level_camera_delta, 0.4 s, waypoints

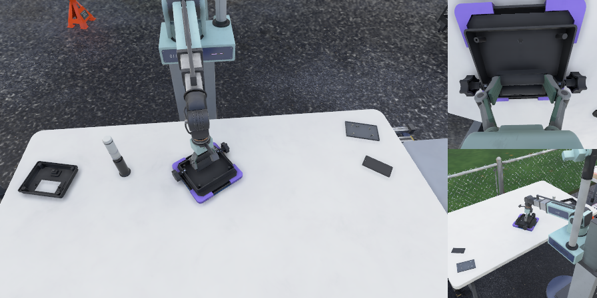R -81 880 615, 3 100 -4, -81 0 -59, 79. Base. Camera 949, 0 79 61, 100 0 0

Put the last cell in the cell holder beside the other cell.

R500500500499501499515 B500500500
